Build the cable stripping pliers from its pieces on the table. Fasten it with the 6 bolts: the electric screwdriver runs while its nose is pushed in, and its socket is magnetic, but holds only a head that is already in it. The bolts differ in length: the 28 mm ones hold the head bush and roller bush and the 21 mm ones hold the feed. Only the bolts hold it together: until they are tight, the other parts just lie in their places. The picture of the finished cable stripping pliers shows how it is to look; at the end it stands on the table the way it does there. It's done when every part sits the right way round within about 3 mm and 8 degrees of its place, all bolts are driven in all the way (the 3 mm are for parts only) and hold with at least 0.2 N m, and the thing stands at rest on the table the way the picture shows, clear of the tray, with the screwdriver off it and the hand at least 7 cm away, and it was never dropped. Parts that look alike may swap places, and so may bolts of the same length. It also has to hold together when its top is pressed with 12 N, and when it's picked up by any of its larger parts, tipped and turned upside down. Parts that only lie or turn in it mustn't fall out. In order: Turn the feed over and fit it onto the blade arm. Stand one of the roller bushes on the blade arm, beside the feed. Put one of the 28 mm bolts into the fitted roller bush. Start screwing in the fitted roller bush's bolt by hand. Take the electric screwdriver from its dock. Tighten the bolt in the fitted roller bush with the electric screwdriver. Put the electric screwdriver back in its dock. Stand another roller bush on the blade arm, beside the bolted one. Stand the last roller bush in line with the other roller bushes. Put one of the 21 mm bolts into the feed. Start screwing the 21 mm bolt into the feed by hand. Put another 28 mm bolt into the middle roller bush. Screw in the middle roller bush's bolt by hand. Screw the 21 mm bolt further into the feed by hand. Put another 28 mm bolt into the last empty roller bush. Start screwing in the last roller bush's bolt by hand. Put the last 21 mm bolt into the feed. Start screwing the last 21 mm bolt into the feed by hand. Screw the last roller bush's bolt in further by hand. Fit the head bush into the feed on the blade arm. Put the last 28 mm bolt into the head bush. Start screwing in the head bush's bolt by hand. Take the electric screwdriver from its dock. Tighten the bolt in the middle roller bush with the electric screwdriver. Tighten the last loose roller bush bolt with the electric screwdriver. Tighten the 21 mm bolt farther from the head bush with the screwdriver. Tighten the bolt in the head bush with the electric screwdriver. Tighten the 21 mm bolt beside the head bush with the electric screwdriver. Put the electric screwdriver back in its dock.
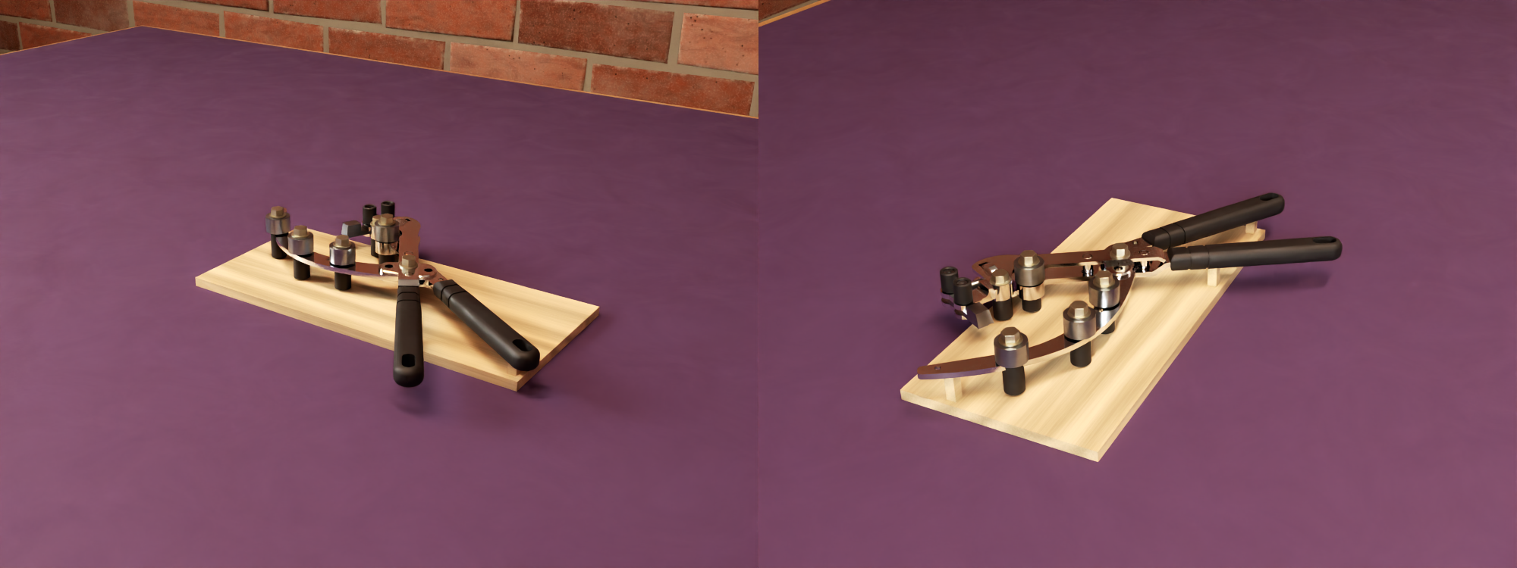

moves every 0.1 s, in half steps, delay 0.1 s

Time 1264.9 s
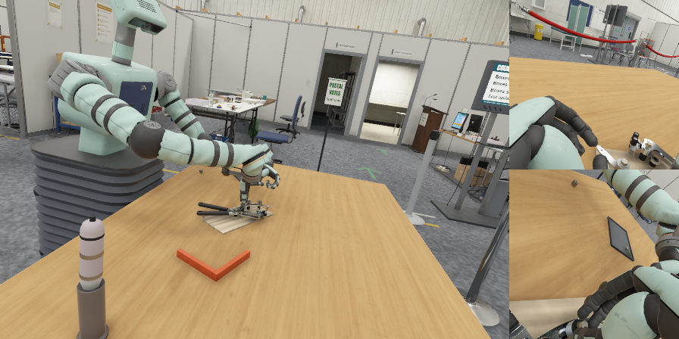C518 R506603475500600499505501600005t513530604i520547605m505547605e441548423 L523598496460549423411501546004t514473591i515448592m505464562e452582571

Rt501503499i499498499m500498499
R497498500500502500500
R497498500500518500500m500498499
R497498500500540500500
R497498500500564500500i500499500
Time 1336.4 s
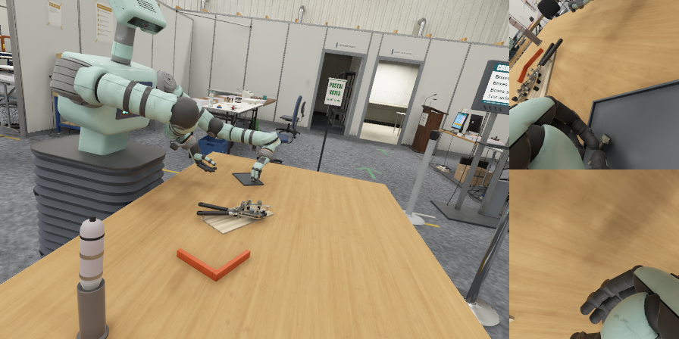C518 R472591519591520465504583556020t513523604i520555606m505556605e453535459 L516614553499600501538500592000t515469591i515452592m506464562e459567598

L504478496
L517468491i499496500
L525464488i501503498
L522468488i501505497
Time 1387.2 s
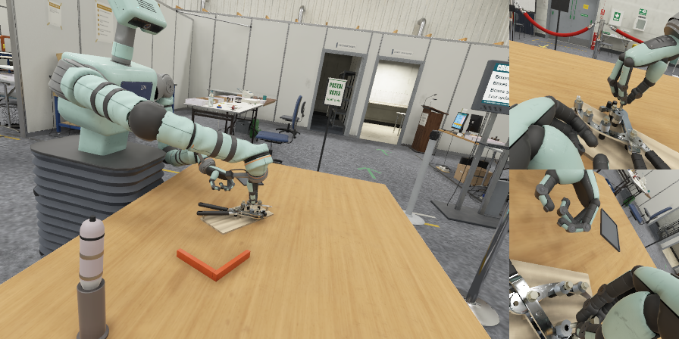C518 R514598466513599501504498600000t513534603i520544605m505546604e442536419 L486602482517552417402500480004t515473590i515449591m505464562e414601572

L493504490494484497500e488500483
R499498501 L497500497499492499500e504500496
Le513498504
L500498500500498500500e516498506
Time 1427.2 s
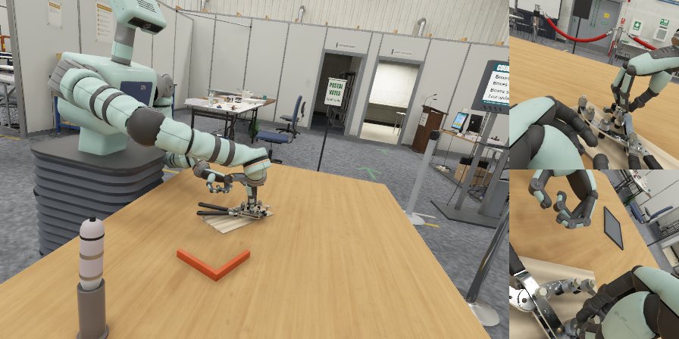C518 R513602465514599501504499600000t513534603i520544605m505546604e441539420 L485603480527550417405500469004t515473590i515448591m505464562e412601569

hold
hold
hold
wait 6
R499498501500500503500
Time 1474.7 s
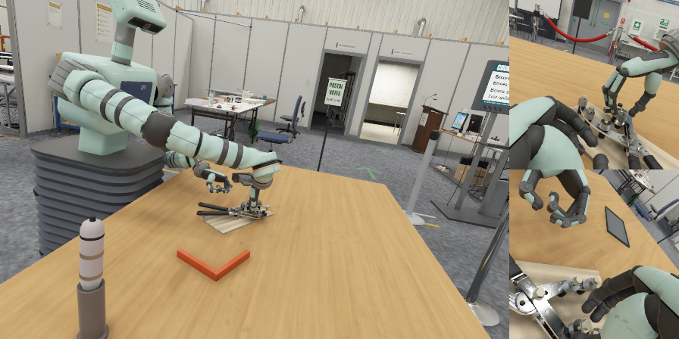C518 R514604466499600499505501600019t513525604i520556605m505556605e446543430 L485603480527550417405500469004t515473590i515448591m505464562e412601569

R496500502i500499500
R497500500m500499500
R497500500t499496501i500501501m500501501
hold
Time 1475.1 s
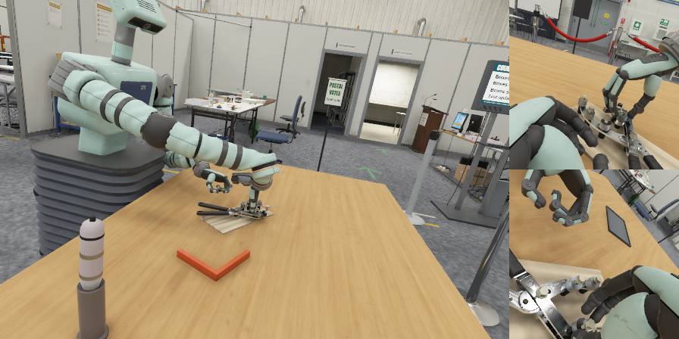C518 R514605466499600499505501600017t513526604i520555605m505556605e446543430 L485603480527550417405500469004t515473590i515448591m505464562e412601569

hold
Rt500502500i500498500m500498500
Rm500498499
Rt500506499i500496499m500497499
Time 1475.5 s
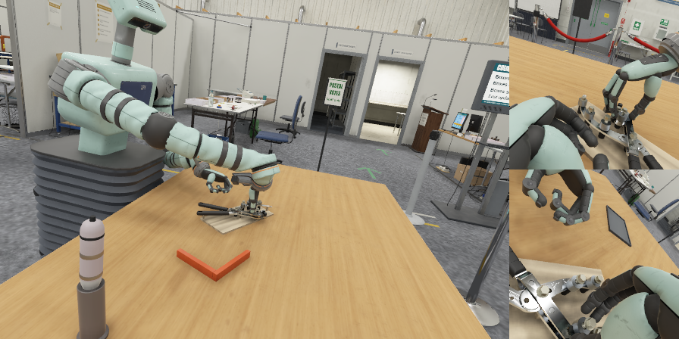C518 R514605466499600499505501600018t513524604i520555606m505555605e446543431 L485603480527550417405500469004t515473590i515448591m505464562e412601569

Rt500505499m500497499
Rt500504499
Rt500503499
Ri500498500
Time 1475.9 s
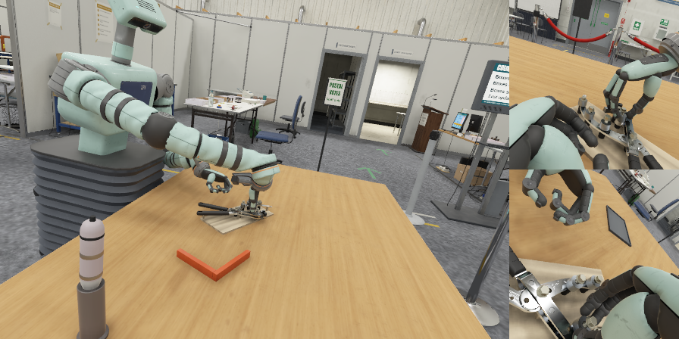C518 R514605466499600499505501600012t513528604i520553605m505553604e446543431 L485603480527550417405500469004t515473590i515448591m505464562e412601569

R499496504
R500496508m500499500
Rt500502500
R493496505m500499500
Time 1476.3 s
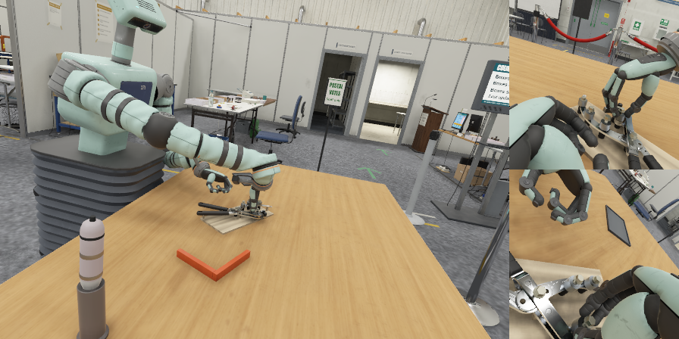C518 R514605467499600499505501600010t513529603i520551605m505552604e446543432 L485603480527550417405500469004t515473590i515448591m505464562e412601569

R492498500
R494498497t500502500i500499500m500499500
R496496496
R498496496m500499500
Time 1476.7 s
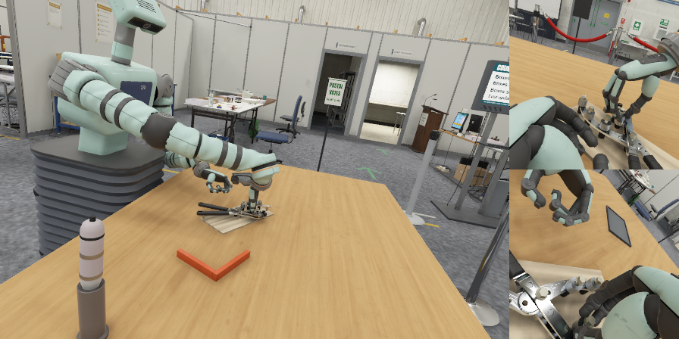C518 R514605466499600499505501600008t513530604i520551605m505552604e446543430 L485603480527550417405500469004t515473590i515448591m505464562e412601569

R500498497t500501500e503510514
R503498500t500499500
hold
R500496503
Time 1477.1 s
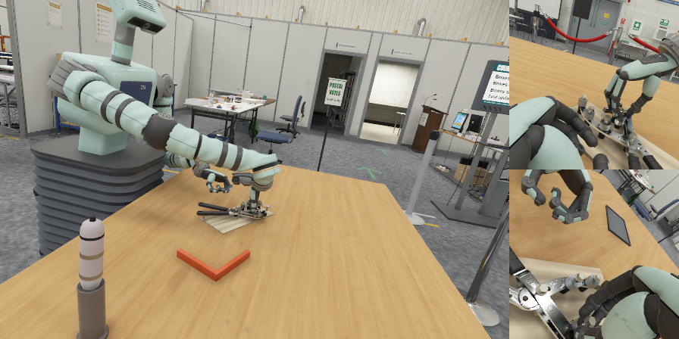C518 R514605466499600499505501600008t513530603i520550605m505551604e446544432 L485603480527550417405500469004t515473590i515448591m505464562e412601569

R499496504t500498500i500501500m500501500e502508510
R496496507 L499496501
R495498506
R493498502
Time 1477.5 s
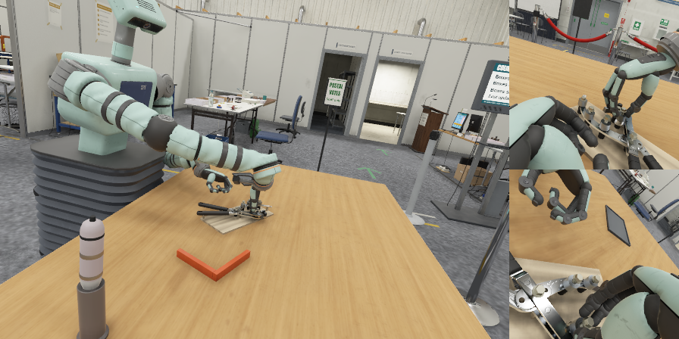C518 R514605467499600499505501600011t513528604i520551605m505552604e446545433 L485603480527550417405500469004t515473590i515448591m505464562e412601569

Rt500498501i500501500m500500501
R494496497
R497496500
hold
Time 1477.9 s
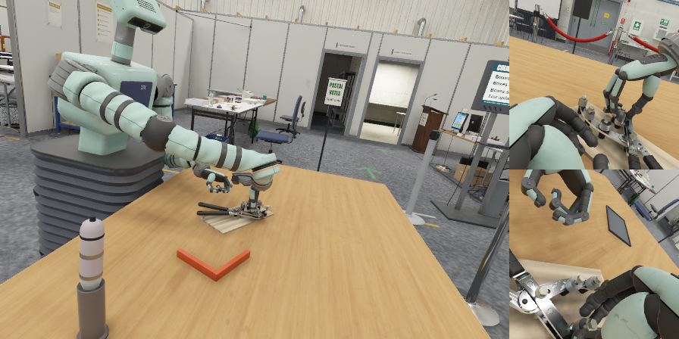C518 R514605466499600499505501600013t513526604i520552605m505552605e445545431 L485603480527550417405500469004t515473590i515448591m505464562e412601569

R497496503
hold
hold
hold
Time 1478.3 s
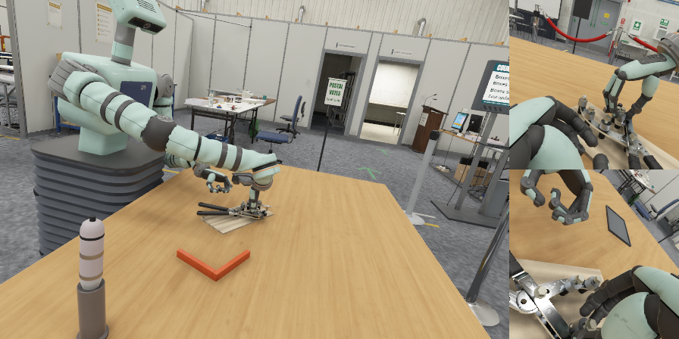C518 R514605467499600499505501600013t513526605i520552605m505552605e445545432 L485603480527550417405500469004t515473590i515448591m505464562e412601569

hold
hold
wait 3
R497496500
hold
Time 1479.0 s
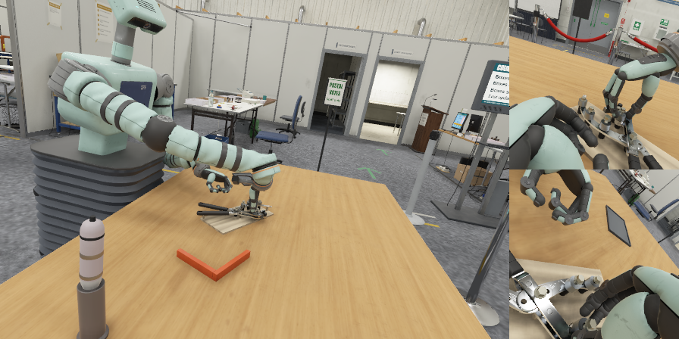C518 R514605467499600499505501600013t513526604i520552605m505552605e445545432 L485603480527550417405500469004t515473590i515448591m505464562e412601569

Rt500497500i500503500m500504500
Rt500496500i500504500m500505500
Rm500504500
hold
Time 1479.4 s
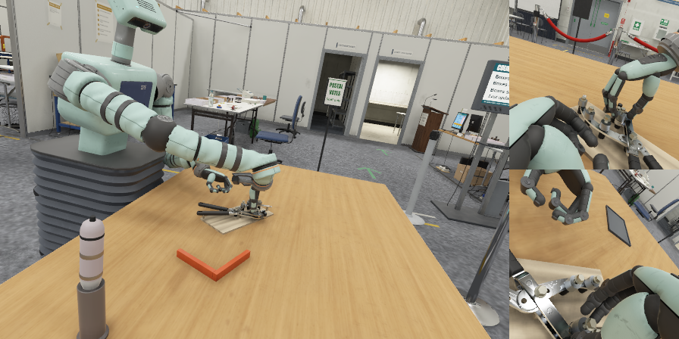C518 R514605467499600499505501600021t513523605i520556605m505556605e445545432 L485603480527550417405500469004t515473590i515448591m505464562e412601569

hold
Ri500501500
R497492500
R497486500
R496484502
R496488502
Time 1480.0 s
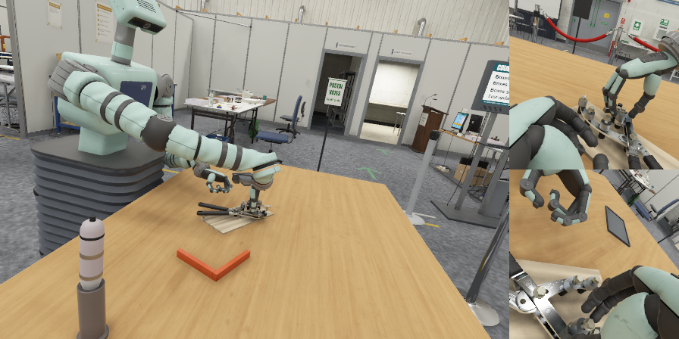C518 R514604466500600499505501600022t513522604i520557605m505557606e445545431 L485603480527550417405500469004t515473590i515448591m505464562e412601569

R499492501
R499494501
hold
hold
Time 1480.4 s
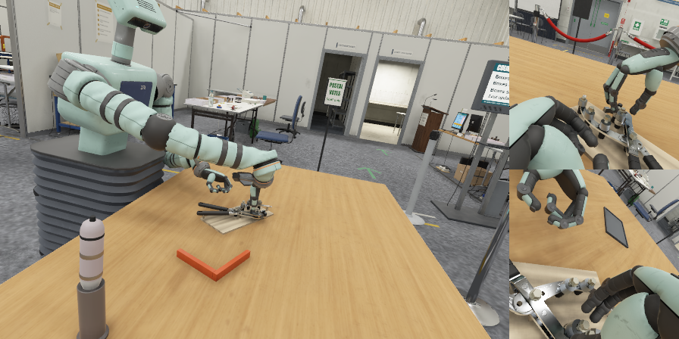C518 R514603466499600499505501600022t513522604i520557605m505557606e445544431 L485603480527550417405500469004t515473590i515448591m505464562e412601569

hold
hold
R496496502
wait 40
R496496502500500497500t500504500i500496500m500496500
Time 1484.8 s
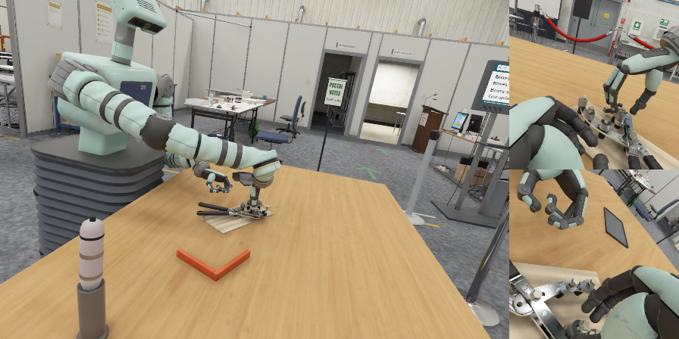C518 R514603467499600499505501600022t513522604i520557605m505557606e445544431 L485603480527550417405500469004t515473590i515448591m505464562e412601569

R496496502500500492500t501507499i500498500m500496499
R494496500501500487500t502518494i499492498m499491496
R494496500502500486500t503529487i498486495m499486493
R494496500504502487500t503525488
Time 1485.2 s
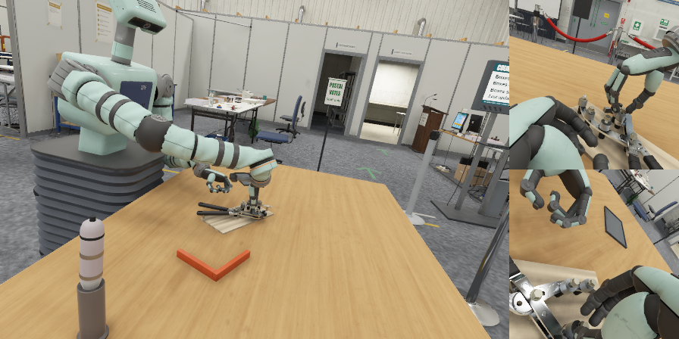C518 R514603466508600500505500600000t514536601i519549603m505548602e442545425 L485603480527550417405500469004t515473590i515448591m505464562e412601569

R494496503503506494500t501514494i499494498m500494498
R497498503501510499500t500504499i500500501m500496499
R499498501503512500500t500497501i500502500m500499500
R497498500501508501500t499492503i500502501m500504502
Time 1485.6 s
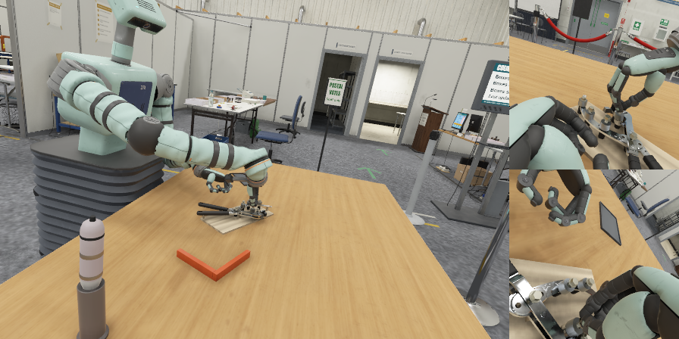C518 R514602467511599501512498599000t514541600i519548604m505545602e440546421 L485603480527550417405500469004t515473590i515448591m505464562e412601569

R497498500500504500500t499492503i501501501m501504502
Rt499493503i501501501m501504502
R497498500t499491503i501503502m501506503
Ri501504501m500506502
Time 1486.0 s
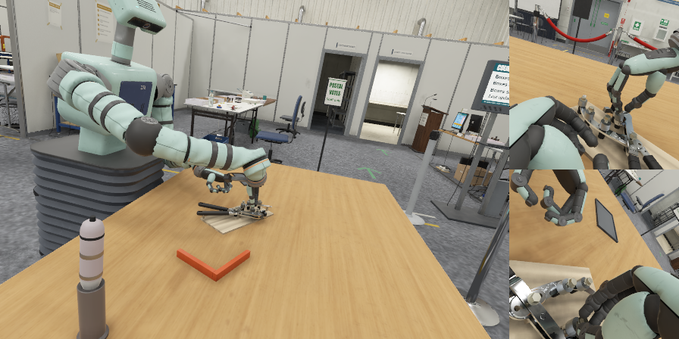C518 R514602467511599501513498599006t513532603i520550605m505550604e440546420 L485603480527550417405500469004t515473590i515448591m505464562e412601569

R499496501i500504501m500505502
Ri500501500
Rm500499500
Rt500499500i500499500
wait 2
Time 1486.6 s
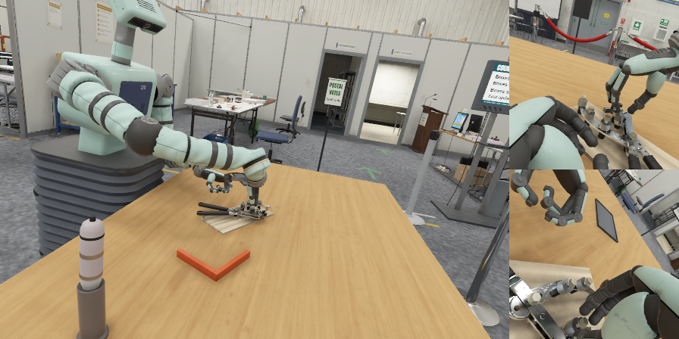C518 R514602467511599501513498599014t512526605i520553606m505553606e440546420 L485603480527550417405500469004t515473590i515448591m505464562e412601569

R499498501
R499500501
R497500500
hold
R497496500
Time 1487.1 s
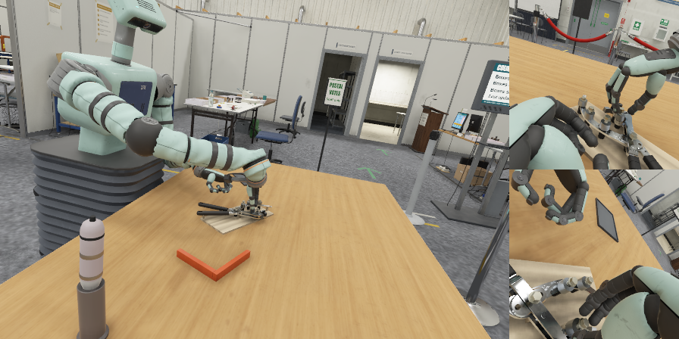C518 R514603466511599501513498599014t512526605i520553606m505553606e440546421 L485603480527550417405500469004t515473590i515448591m505464562e412601569

hold
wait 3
Rt500501500i500498500m500498500
Rt500505500i500494500m500494500
hold
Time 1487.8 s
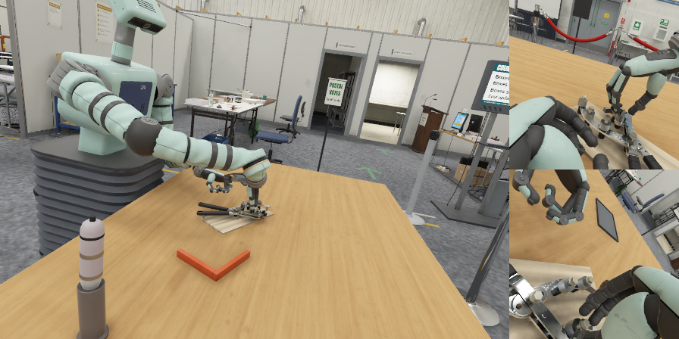C518 R514603466511599501513498599013t512526605i520552606m505552606e440546420 L485603480527550417405500469004t515473590i515448591m505464562e412601569

Rt500502499i500498499m500498499
Rt501505499i499497499m500497499
R499496501501514501500i499497499
R499496501504534501500
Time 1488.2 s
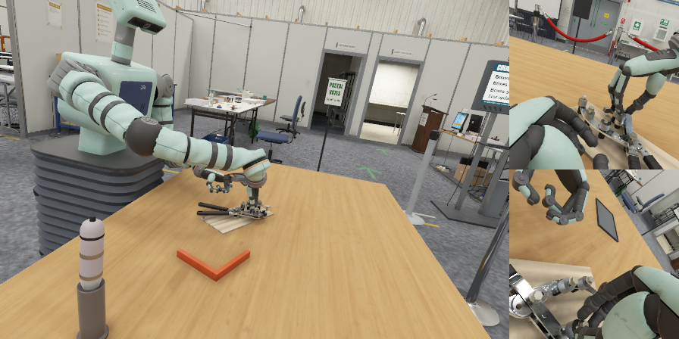C518 R514603466511599501515498599004t513531604i520547605m505547605e439546420 L485603480527550417405500469004t515473590i515448591m505464562e412601569

R497498500506560500500
R496498499507582501500m500498499
R497498500510586501500t500502499
R497498503510578501500i500499500
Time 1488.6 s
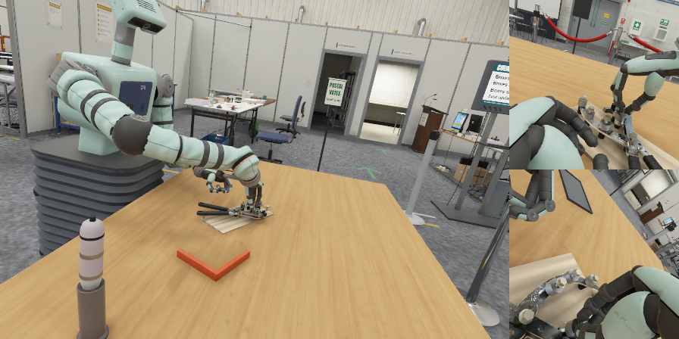C518 R514603466510600500554495584000t513533604i519545605m505546605e435543412 L485603480527550417405500469004t515473590i515448591m505464562e412601569

R495500506510576501500e491504492
R495498506510584501500
R497498503510592501500
R500496503510594498500
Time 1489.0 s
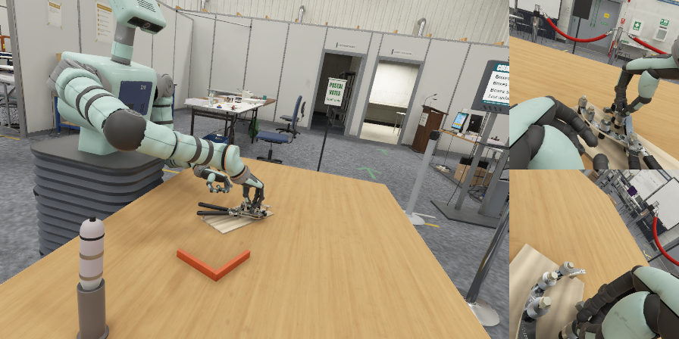C518 R513603466508600502596491528000t513534603i520545605m505545604e433545410 L485603480527550417405500469004t515473590i515448591m505464562e412601569

R500496503508596500500
R500498503509596503500
R499498501507590501500
R499498501504572501500e525522556
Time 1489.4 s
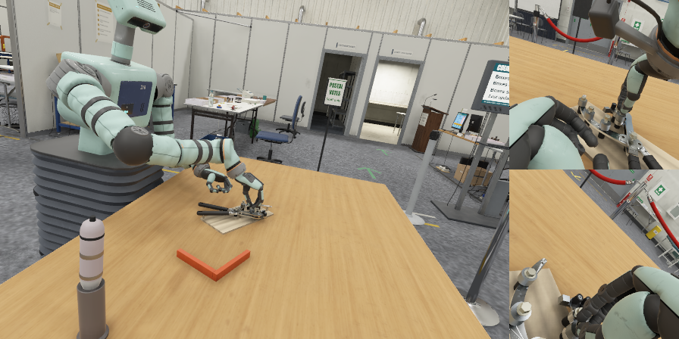C518 R512603466509599504594493465000t513534603i520545605m505545604e435553418 L485603480527550417405500469004t515473590i515448591m505464562e412601569

R499498501503548500500
R497498500500524500500
R497498500
hold
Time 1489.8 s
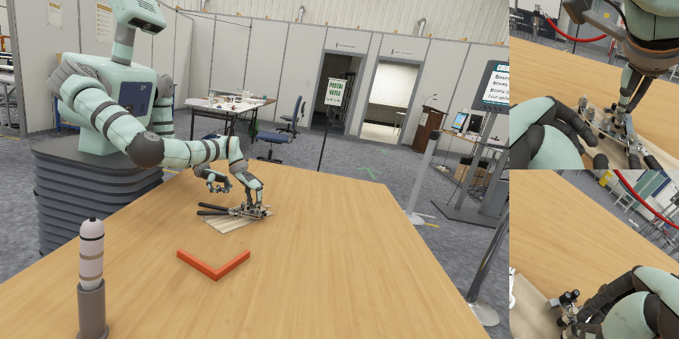C518 R512603466511599504573495432000t513534603i520545605m505545604e439556426 L486603480527550417405500469004t515473590i515448591m505464562e412601569

hold
hold
hold
Rt500501500
Rt500499500i500501500m500501500
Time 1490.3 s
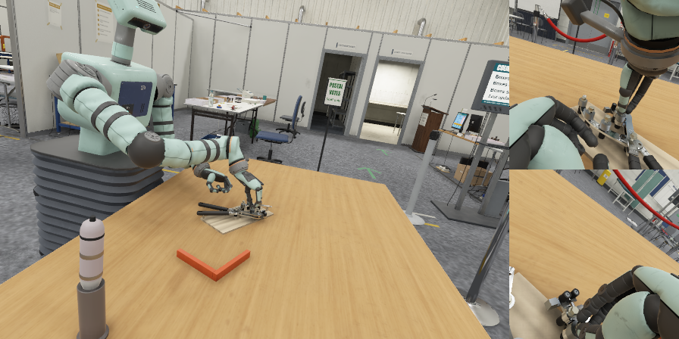C518 R512603466510599503573494432000t513534603i520545605m505545604e439556426 L485603480527550417405500469004t515473590i515448591m505464562e412601569

Rt500498500i500502500m500502500
Rt500497500i500503500m500503500
Rt500497500i500503500m500504500
Rt500497500i500503500
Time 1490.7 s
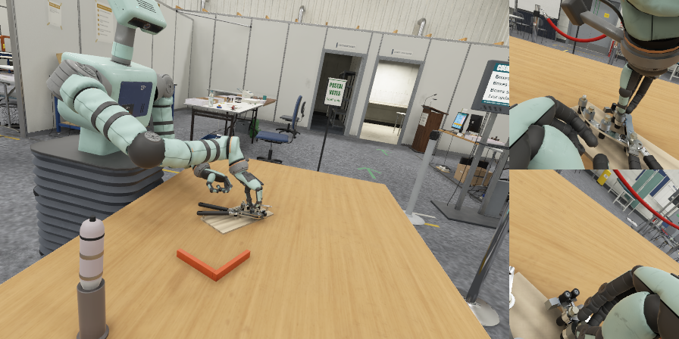C518 R512603466510599503573495432004t512531603i520548605m505548604e439556427 L485603480527550417405500469004t515473590i515448591m505464562e412601569

Ri500504500m500504500
R499496501500492500500t500497501m500503501
R497496500497474500500
R497498500494452500500
